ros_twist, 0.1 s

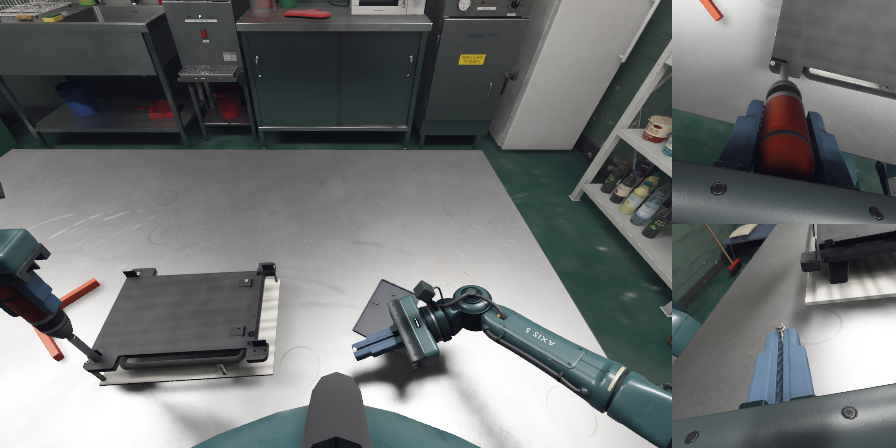R 361 -42 835, -25 93 -26, 97 26 1, 2. L 347 407 1003, 0 0 -100, 7 -100 0, 34. Base. Head 0 44. Camera 112 0 1380, 72 0 -69, 0 -100 0

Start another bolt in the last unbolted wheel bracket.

right_twist: {linear: {x: 0.000, y: 0.000, z: 0.000}, angular: {x: 0.00, y: 0.00, z: 0.00}}
right_gripper: {position: 0.004}
left_twist: {linear: {x: -0.005, y: 0.001, z: 0.015}, angular: {x: 0.00, y: 0.00, z: 0.00}}
left_gripper: {position: 0.024}
cmd_vel: {linear: {x: 0.000, y: 0.000}, angular: {z: 0.00}}
head: {pan: 0.00, tilt: 0.00}
